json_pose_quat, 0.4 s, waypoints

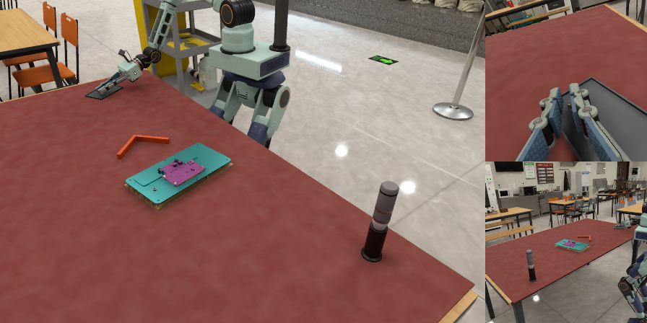R 433 -445 32, 93 -14 -34, -14 -99 0, 13. Base. Camera 1185 1017 671, -63 -54 -56, -65 76 -1
{"arm": {"position": [0.433, -0.445, 0.032], "rotation": [0.043, 0.816, -0.058, 0.574], "gripper": 0.013}, "base": [0.000, 0.000, 0.000]}

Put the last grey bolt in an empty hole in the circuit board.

{"arm": {"position": [0.434, -0.445, 0.016], "rotation": [0.048, 0.815, -0.065, 0.573]}}
